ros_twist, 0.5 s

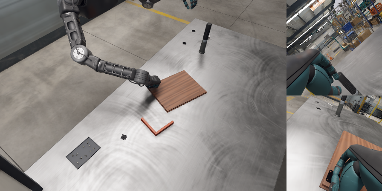R 584 -179 11, -19 9 -98, 41 91 1, 0, tips 18 41 105, 20 53 106, 7 45 63, -10 43 56. L 529 351 311, 42 0 -91, -89 17 -42, 15, tips 15 -32 124, 21 -62 126, 4 -62 125, -12 -63 122. Base. Camera 1057 -923 962, -38 52 -76, 81 59 0

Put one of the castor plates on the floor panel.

right_twist: {linear: {x: -0.002, y: 0.003, z: -0.001}, angular: {x: 0.00, y: 0.00, z: 0.00}}
right_gripper: {position: 0.000}
right_thumb: {thumb_x: 0.000, thumb_y: 0.003, thumb_z: 0.000}
right_index: {index_x: 0.000, index_y: 0.000, index_z: 0.000}
right_middle: {middle_x: 0.000, middle_y: 0.000, middle_z: 0.000}
right_ring: {ring_x: 0.000, ring_y: 0.000, ring_z: 0.000}
left_twist: {linear: {x: 0.000, y: 0.000, z: 0.000}, angular: {x: 0.00, y: 0.00, z: 0.00}}
left_gripper: {position: 0.016}
left_thumb: {thumb_x: 0.000, thumb_y: 0.000, thumb_z: 0.000}
left_index: {index_x: 0.000, index_y: 0.000, index_z: 0.000}
left_middle: {middle_x: 0.000, middle_y: 0.000, middle_z: 0.000}
left_ring: {ring_x: 0.000, ring_y: 0.000, ring_z: 0.000}
cmd_vel: {linear: {x: 0.000, y: 0.000}, angular: {z: 0.000}}
